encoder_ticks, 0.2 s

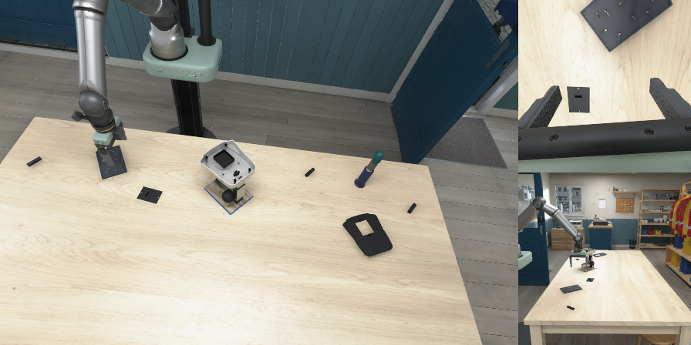R joints 15 43 11 96 -11 42 -86, 587 -60 922, -1 1 -100, -100 4 1, 110. Torso joints 588. Base. Camera 1221 418 1788, -57 4 -82, -7 99 9
2216,2542,2178,3140,1923,2528,1071,110,588,0,0,2048

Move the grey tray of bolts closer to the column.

2210,2562,2121,3169,1965,2472,1211,110,588,0,0,2048
